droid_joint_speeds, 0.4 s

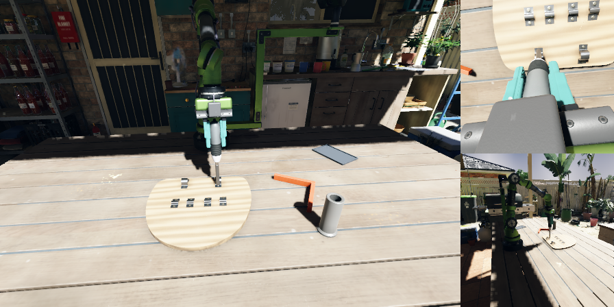R joints 1 3 5 119 -16 58 -16, 354 22 170, 16 1 -99, 7 -100 0, 32. Camera 906 29 422, -88 5 -47, 7 100 -2

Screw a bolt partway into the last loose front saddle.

[0.00, 0.02, 0.00, 0.02, 0.01, -0.04, 0.01, 1.00]
